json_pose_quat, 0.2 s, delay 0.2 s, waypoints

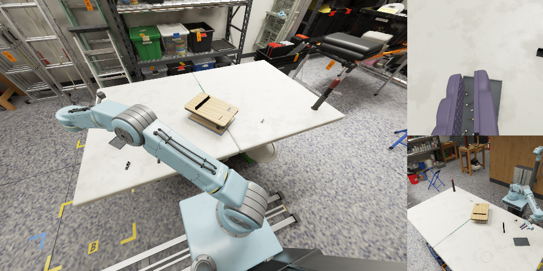R 664 416 198, 71 -41 -57, -50 -87 0, 11. Base. Camera 12 160 673, 59 -21 -78, -34 -94 0
{"arm": {"position": [0.664, 0.416, 0.198], "rotation": [0.120, 0.856, -0.229, 0.448], "gripper": 0.011}, "base": [0.000, 0.000, 0.000]}

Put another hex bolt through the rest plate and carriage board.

{"arm": {"position": [0.663, 0.415, 0.199]}, "base": [0.000, 0.018, 0.001]}
